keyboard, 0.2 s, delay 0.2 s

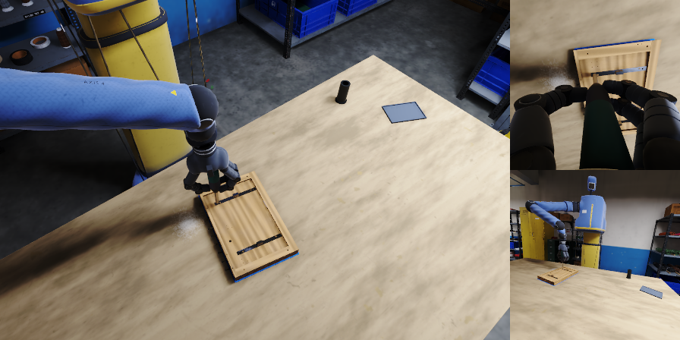R -115 841 556, 4 100 -1, 97 -4 25, 18, tips 0 -21 157, 15 20 158, -15 20 158. Base. Camera 954, 0 80 60, 100 -1 0

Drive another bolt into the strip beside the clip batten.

> f1 x15
